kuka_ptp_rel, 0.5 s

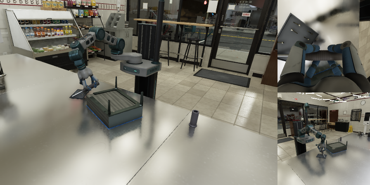R joints 46 -49 59 64 -34 74 -79, 580 -18 821, -33 13 -93, -35 90 25, 41, tips 0 -30 155, 30 0 154, 0 30 155, -30 0 155. Torso joints 566. Base. Camera 1423 970 1358, -76 -50 -41, -57 82 5

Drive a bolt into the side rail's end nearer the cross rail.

PTP_REL {A1 -0.46, A2 -1.55, A3 1.11, A4 -2.55, A5 3.74, A6 3.69, A7 -1.55}
GRIP(26.3)
